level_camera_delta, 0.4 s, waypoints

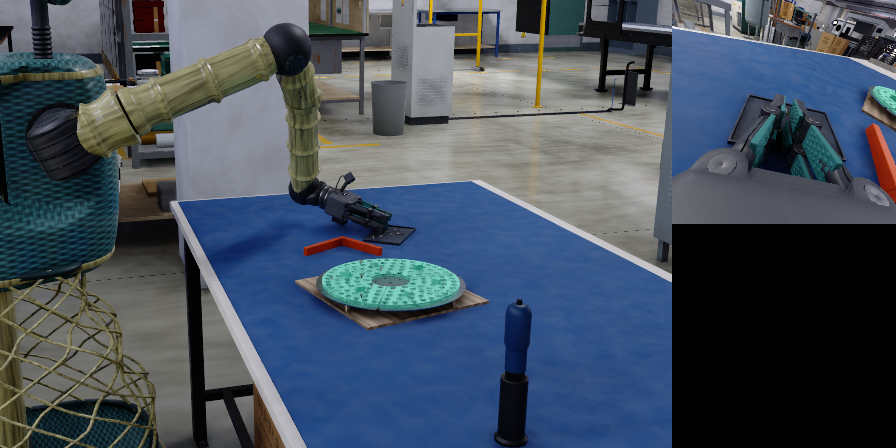R 120 614 2179, 87 27 -41, -42 0 -91, 10. Base. Camera 646, 0 27 96, 100 0 0

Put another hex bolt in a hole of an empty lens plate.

R500500500500500500495 B500500500
